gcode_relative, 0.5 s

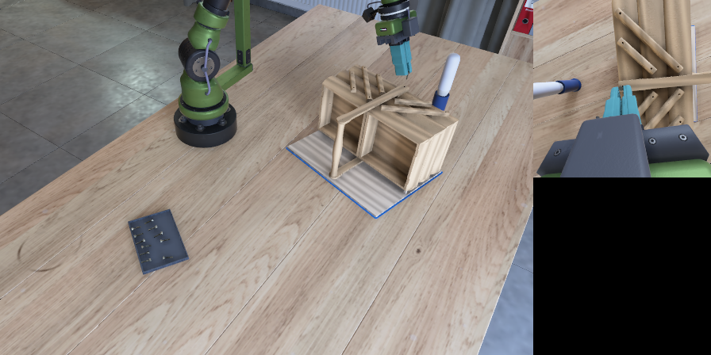R 430 238 980, 40 -9 -91, -21 -98 0, 6. Camera 708 -728 1533, -41 59 -69, 82 57 1

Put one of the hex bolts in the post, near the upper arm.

G91 G1 X0.9 Y0.4 Z-10.7 A0.0 B0.0 C0.0 S0.1
